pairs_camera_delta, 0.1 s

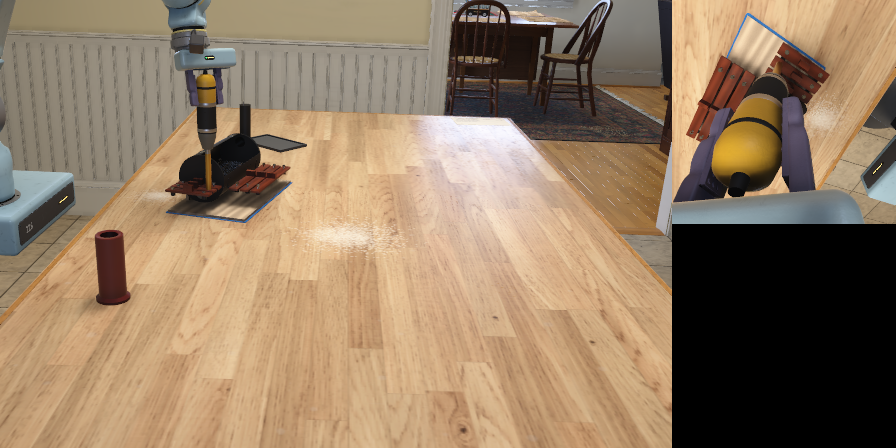R -251 -226 1394, 11 99 10, -87 14 -47, 36. Base. Camera 488, 3 -94 -34

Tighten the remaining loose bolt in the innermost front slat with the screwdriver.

position x=+1 y=-1 z=+0 rotation rx=+0.1 ry=+0.1 rz=+0.1 grip=-36
